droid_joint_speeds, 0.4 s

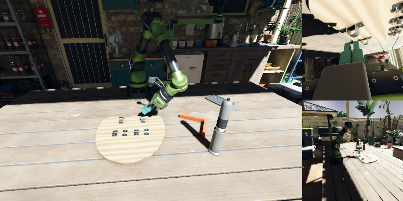R joints -24 37 3 106 -61 90 -52, 331 32 65, -21 -69 -70, 95 -30 1, 6. Camera 906 29 422, -88 5 -47, 7 100 -2

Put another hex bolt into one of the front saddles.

[0.50, 0.04, -0.12, -0.35, 0.78, 0.17, 0.37, 0.96]
